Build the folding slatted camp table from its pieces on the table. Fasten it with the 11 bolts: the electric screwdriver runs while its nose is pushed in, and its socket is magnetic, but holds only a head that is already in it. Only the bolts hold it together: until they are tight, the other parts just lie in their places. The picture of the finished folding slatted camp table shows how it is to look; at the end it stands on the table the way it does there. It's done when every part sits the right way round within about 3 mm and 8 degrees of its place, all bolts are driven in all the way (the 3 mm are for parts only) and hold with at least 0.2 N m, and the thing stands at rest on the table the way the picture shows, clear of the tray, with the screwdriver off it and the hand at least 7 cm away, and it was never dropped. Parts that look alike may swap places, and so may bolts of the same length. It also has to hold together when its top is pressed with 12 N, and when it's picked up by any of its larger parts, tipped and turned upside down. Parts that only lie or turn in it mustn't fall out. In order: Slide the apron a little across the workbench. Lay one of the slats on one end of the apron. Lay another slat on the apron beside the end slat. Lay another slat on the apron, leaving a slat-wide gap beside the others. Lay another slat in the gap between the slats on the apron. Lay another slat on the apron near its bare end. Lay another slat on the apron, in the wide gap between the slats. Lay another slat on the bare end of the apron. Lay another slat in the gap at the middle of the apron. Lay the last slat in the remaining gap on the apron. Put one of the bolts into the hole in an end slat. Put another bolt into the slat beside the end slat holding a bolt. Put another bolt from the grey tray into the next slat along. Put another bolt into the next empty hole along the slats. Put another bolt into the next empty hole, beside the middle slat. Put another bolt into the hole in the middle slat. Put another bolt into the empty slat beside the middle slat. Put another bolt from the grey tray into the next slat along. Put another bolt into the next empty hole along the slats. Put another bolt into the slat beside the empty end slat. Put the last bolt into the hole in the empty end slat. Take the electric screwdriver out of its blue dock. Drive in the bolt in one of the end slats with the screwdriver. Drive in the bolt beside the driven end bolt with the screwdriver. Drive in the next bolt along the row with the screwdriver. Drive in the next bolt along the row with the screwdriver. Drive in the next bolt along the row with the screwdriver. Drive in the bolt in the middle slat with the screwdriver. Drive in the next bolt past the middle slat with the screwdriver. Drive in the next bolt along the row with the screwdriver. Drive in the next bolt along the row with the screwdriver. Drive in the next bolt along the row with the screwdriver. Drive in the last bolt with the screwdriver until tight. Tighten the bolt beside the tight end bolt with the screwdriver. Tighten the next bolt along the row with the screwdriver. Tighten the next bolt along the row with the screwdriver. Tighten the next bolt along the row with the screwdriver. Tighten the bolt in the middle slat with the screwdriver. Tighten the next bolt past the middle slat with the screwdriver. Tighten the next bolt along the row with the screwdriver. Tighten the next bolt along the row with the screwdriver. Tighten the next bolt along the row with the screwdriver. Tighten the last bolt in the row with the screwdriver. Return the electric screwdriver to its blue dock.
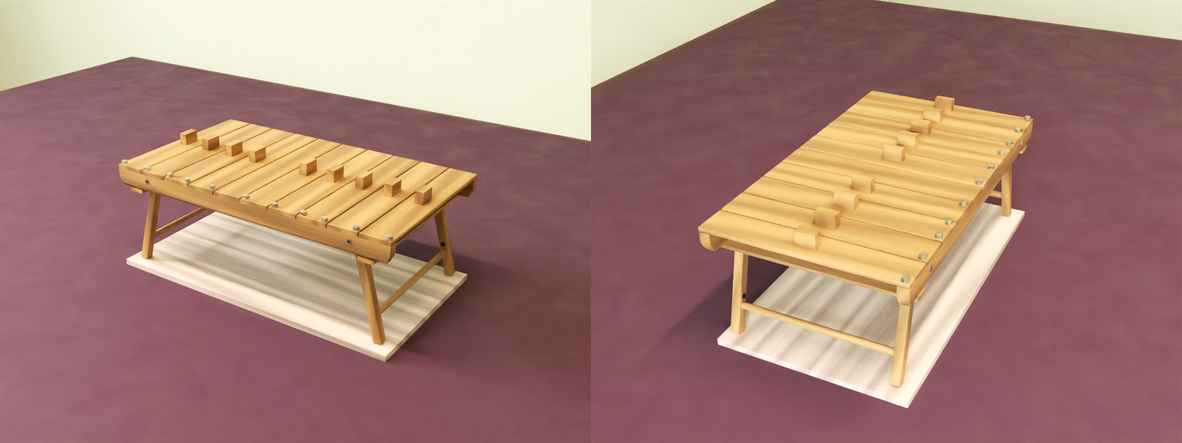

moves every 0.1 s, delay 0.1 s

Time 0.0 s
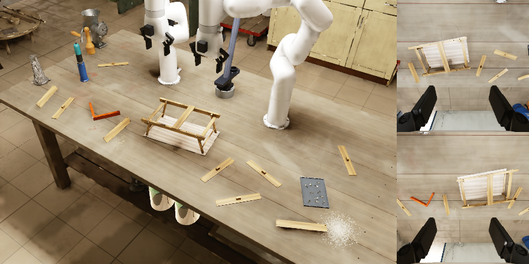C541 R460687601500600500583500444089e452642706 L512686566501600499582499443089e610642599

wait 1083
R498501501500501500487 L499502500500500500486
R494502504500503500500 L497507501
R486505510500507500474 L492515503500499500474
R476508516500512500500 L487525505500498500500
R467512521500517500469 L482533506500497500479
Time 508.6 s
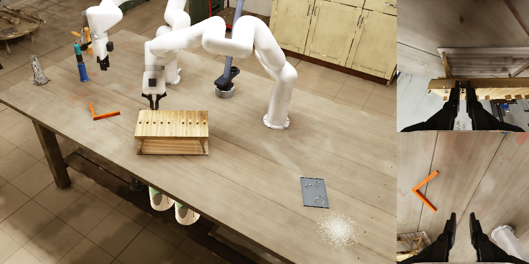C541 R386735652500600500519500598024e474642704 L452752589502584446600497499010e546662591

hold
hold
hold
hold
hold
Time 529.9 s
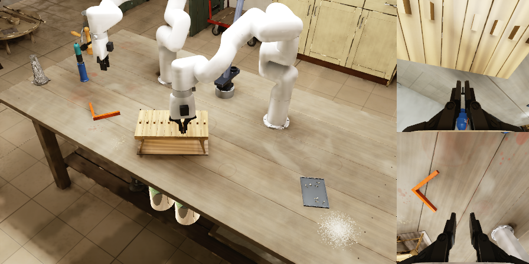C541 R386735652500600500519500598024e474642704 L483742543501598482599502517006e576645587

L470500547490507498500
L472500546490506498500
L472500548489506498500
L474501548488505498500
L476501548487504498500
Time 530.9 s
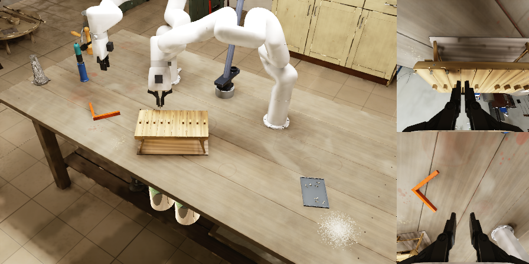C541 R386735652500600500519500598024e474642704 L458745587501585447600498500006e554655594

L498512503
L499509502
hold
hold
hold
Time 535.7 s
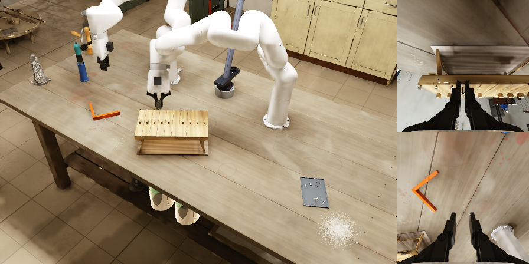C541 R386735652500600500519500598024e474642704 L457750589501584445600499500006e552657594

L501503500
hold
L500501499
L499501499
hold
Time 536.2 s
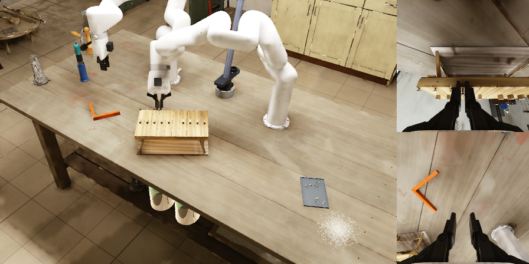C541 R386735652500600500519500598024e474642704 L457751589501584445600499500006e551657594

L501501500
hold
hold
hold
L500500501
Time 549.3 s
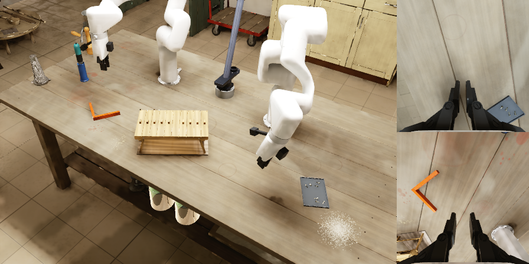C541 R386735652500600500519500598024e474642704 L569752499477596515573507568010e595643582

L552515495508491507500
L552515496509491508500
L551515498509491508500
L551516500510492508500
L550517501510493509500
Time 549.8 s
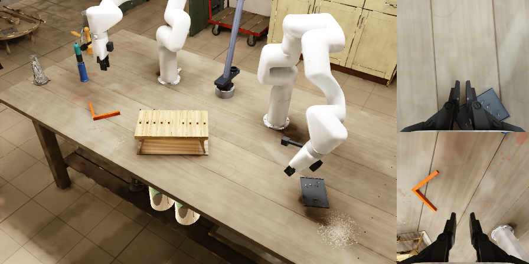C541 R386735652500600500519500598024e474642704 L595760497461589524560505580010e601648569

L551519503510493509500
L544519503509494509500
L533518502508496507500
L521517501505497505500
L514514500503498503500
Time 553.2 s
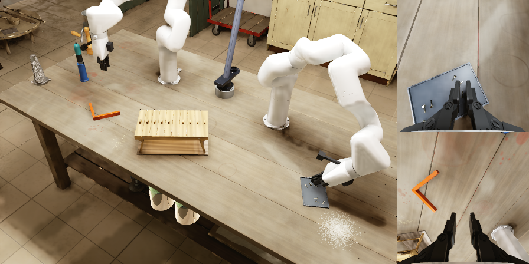C541 R386735652500600500519500598024e474642704 L619773499445577533551499586013e612661553

L500507500500500500495
L500507500
L501505500
L501504500
L500504500
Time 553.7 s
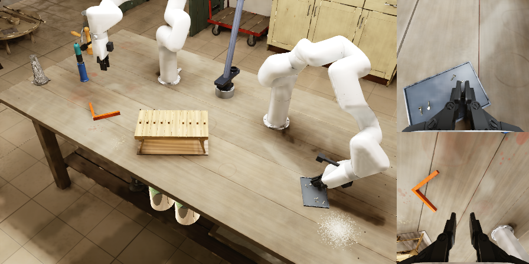C541 R386735652500600500519500598024e474642704 L619776499445577533551499586007e613662551

L500503500
L500502500
L500501500
L500501500500500500493
hold
hold
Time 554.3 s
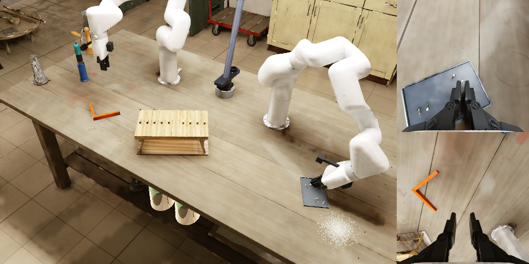C541 R386735652500600500519500598024e474642704 L619777498445577533551499586003e613663551

hold
L500499500
hold
L500501500
L499501500
L498500499
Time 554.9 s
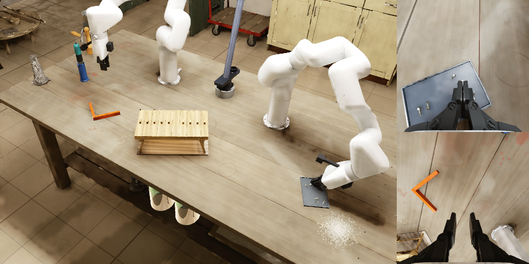C541 R386735652500600500519500598024e474642704 L619777498445577533551499586002e613663551

L497499498
L498499497
L499500497
L499501499500500500514
L499501499500500500504
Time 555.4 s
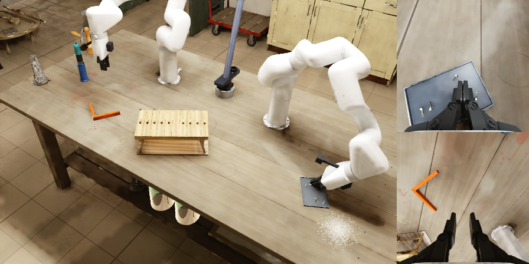C541 R386735652500600500519500598024e474642704 L618777497445577533551499586002e613663551

L501500499500500501500
L503500498502500503500
L505500498503500505500
L506500497504500506500
L505500498503500506500
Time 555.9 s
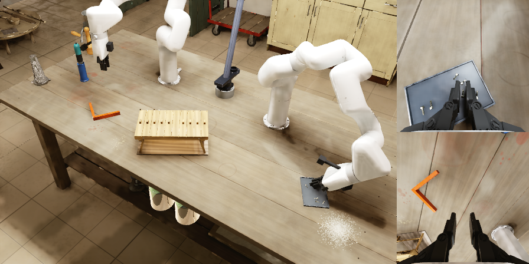C541 R386735652500600500519500598024e474642704 L619776497441573535551499586010e616667548

L502501498
hold
hold
L500501500500499500495
L500501500500499500495
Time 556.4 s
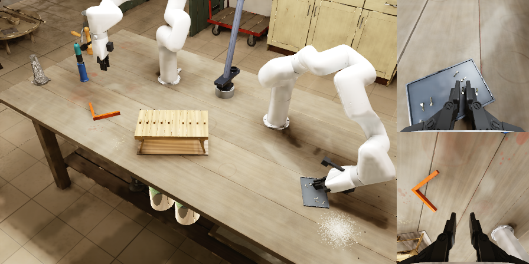C541 R386735652500600500519500598024e474642704 L620776496438570537551500586010e617669547

L500501500500500500495
L500501500500500500492
hold
hold
hold
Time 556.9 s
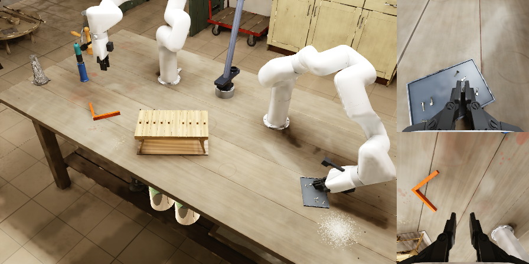C541 R386735652500600500519500598024e474642704 L620776496438569536550500586006e617669547

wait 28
L500499501
L499495501
L497489500500501499500
L493485499498501498500
L484482499496502496500
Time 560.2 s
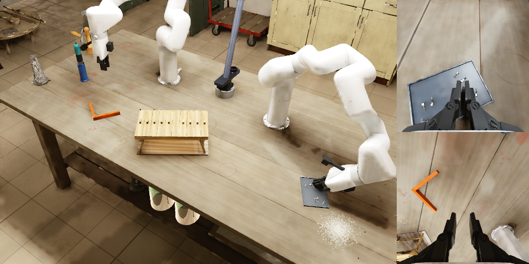C541 R386735652500600500519500598024e474642704 L619774496439570536551500586006e616666548

L475480500494503493500
L463479498491504491500
L456479499490505489500
L453480500489506488500
L451480500489507489500
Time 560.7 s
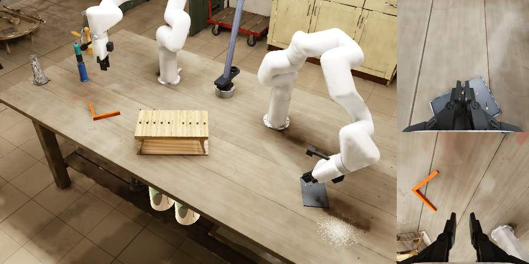C541 R386735652500600500519500598024e474642704 L603764496451582530556503583006e604652563

L449481502489507490500
L450483504490508490500
L449482505490508490500
L449483506491509490500
L450484508491509491500
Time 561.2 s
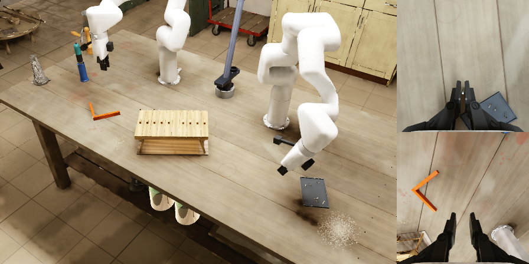C541 R386735652500600500519500598024e474642704 L577755497471594519568507573006e596644579

L451485511492509492500
L452486514492509492500
L449485515492510491500
L451486517493510491500
L454486517494509492500
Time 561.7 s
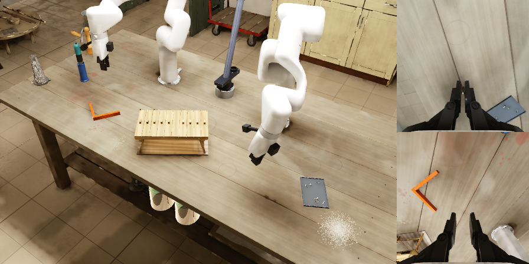C541 R386735652500600500519500598024e474642704 L552747503488599508580505560006e592642589

L452487520495510493500
L453490522495510493500
L453493525496510495500
L453494527497510496500
L455497528499510498500
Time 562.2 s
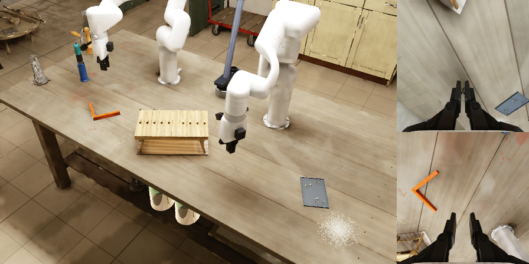C541 R386735652500600500519500598024e474642704 L528742514500600500589500545006e589642592

L456499530499510499500
L458501532497509500500
L458500534495509500500
L459501538494509500500
L463501537493509500500
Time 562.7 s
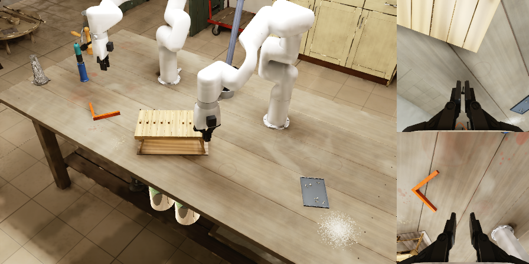C541 R386735652500600500519500598024e474642704 L506742530502600495596500529006e585642592

L464501539492509500500
L465501541491508499500
L466501543490508499500
L467500543490507499500
L469501544490507499500
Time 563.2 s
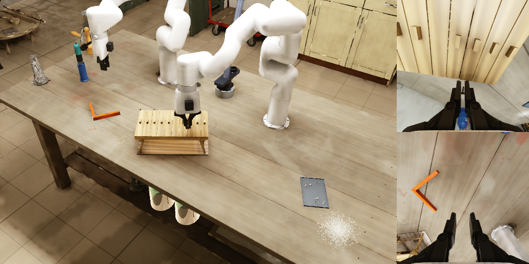C541 R386735652500600500519500598024e474642704 L488742551501598480599502515006e581643593

L470499544489507499500
L472501547488506499500
L474501546487505499500
L475502547487505499500
L478503543487504499500
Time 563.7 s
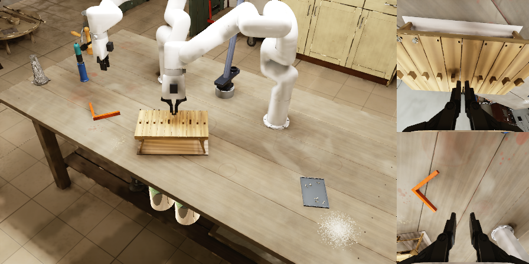C541 R386735652500600500519500598024e474642704 L473742574500592460600502504006e571646593

L481506538488503499500
L487510529490502499500
L492513516
L495513509497501500500
L498510502
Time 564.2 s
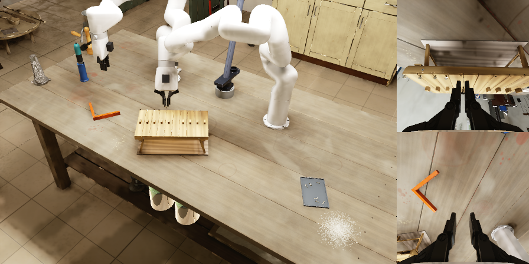C541 R386735652500600500519500598024e474642704 L466747588499584446600501500006e560651593

L500508501
hold
hold
hold
hold
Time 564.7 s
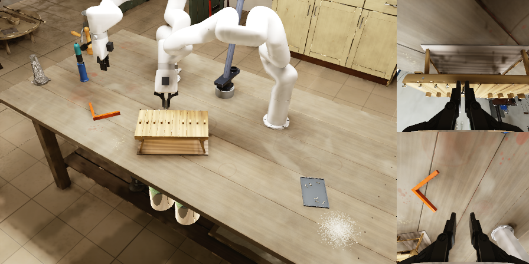C541 R386735652500600500519500598024e474642704 L465749588499584446600501499006e559652593

L500500500
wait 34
L500501501
L499502501
L499503501
hold
L500502500
L500502500
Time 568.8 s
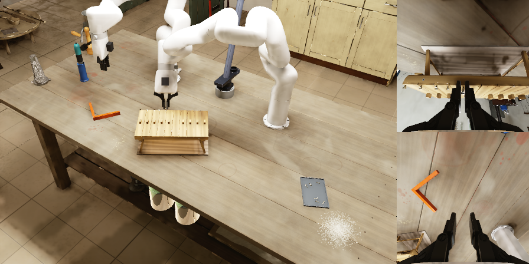C541 R386735652500600500519500598024e474642704 L465750589499584446600501499006e558652593

L500502499
hold
hold
L501500500
hold
L501500501
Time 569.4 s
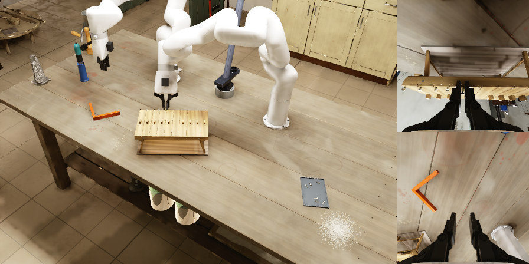C541 R386735652500600500519500598024e474642704 L465751589499584446600501499006e558652593

L500500501
hold
L499500501
L499500500
hold
L499500499
hold
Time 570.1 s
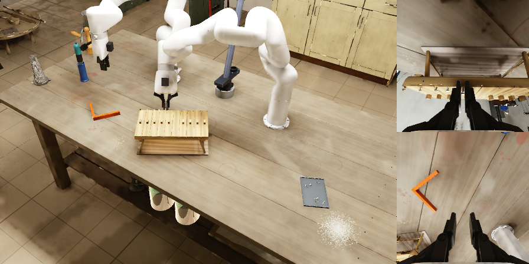C541 R386735652500600500519500598024e474642704 L465751589499584446600501499006e558652593

L500501499
hold
L501502500
hold
L500502500
hold
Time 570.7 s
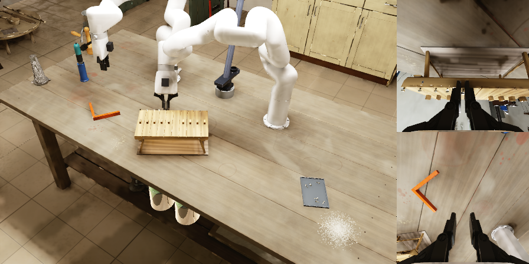C541 R386735652500600500519500598024e474642704 L465751589499584446600501499006e558652593

hold
hold
hold
L500500500500500500515
L500500500500500500504
hold
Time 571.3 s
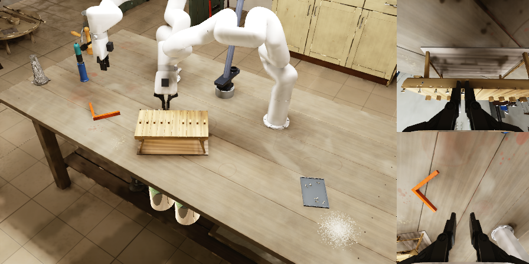C541 R386735652500600500519500598024e474642704 L465752589499584446600501499006e558652593

hold
hold
hold
hold
hold
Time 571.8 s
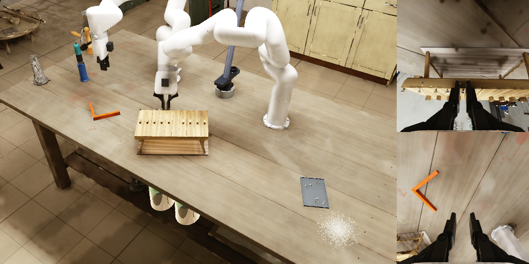C541 R386735652500600500519500598024e474642704 L465752589499584446600501499010e558652593

hold
hold
hold
hold
hold
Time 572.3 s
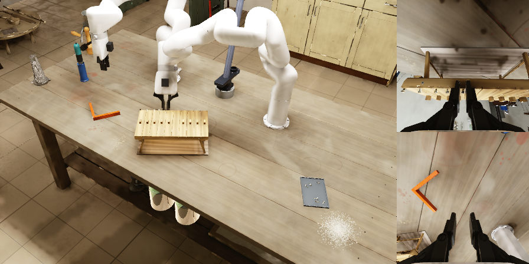C541 R386735652500600500519500598024e474642704 L465752589499584446600501499010e558652593

hold
hold
hold
hold
hold
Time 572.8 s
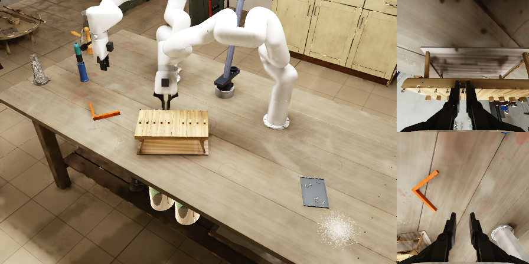C541 R386735652500600500519500598024e474642704 L465752589499584446600501499010e558652593

hold
hold
hold
hold
hold
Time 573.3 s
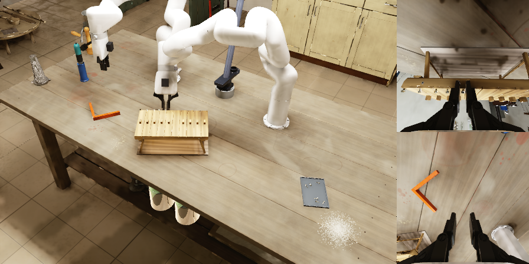C541 R386735652500600500519500598024e474642704 L465752589499584446600501499010e558652593

hold
hold
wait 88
L500499500
L500497500
L500494500
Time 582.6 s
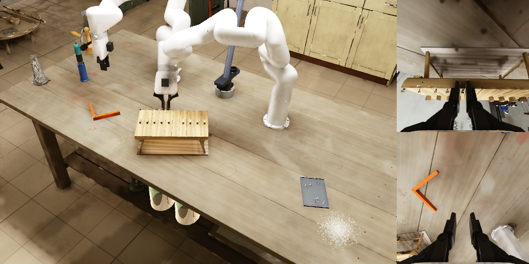C541 R386735652500600500519500598024e474642704 L465752589499584446600501499010e558652593

L501488499
L502483497501500500500
L506482490504500500500
L511485481507500499500
L516488469510499499500
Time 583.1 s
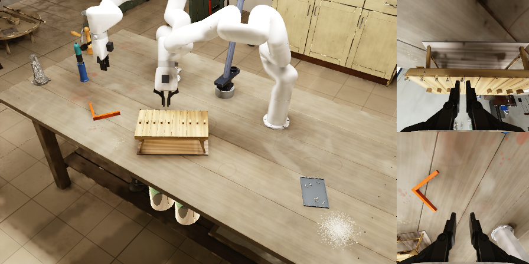C541 R386735652500600500519500598024e474642704 L467745586499586449600501499010e565649593

L521494462512499499500
L526498454513498500500
L528500454513498500500
L529499454513497501500
L530498454513496501500
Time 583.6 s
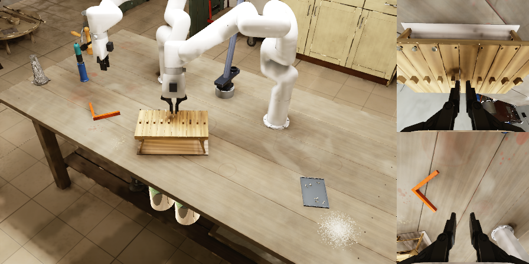C541 R386735652500600500519500598024e474642704 L479742566500594467600500501010e579643594

L531499455512495501500
L532499457511495501500
L535500459510494500500
L538499458509494500500
L538498461509493500500
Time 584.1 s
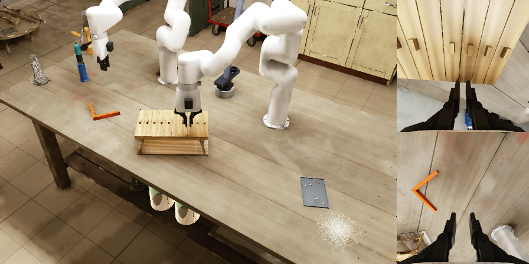C541 R386735652500600500519500598024e474642704 L495741545501599486599500510010e585642595

L539499463509493500500
L539499465507493501500
L541500464505492500500
L543500467504492500500
L542500469502492500500
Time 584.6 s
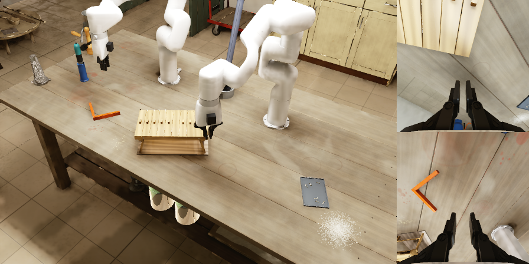C541 R386735652500600500519500598024e474642704 L516741526501600499597499523010e589641594

L545502470502491501500
L546505472503491502500
L546506476504491503500
L547507477505492504500
L549511480506491505500
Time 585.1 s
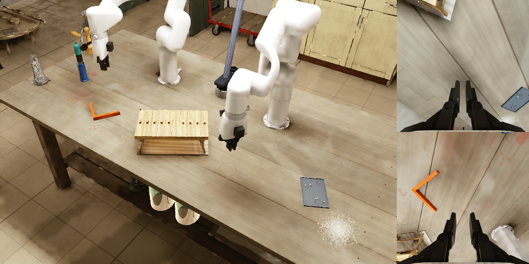C541 R386735652500600500519500598024e474642704 L539743512497600504593501538010e592641594

L549513482507491506500
L549513484508491507500
L551513484508491507500
L549513487508492507500
L550514490509492507500
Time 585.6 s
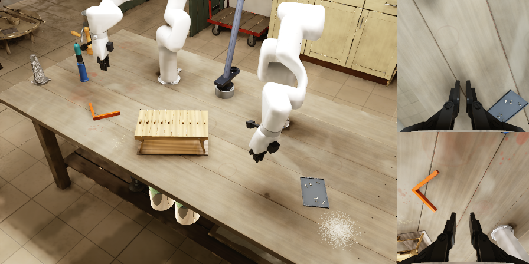C541 R386735652500600500519500598024e474642704 L564749504484597516585505552010e594642586

L550513491510492507500
L551513493510492507500
L551515496511493507500
L551516496511493507500e515514466
L551517499512494507500
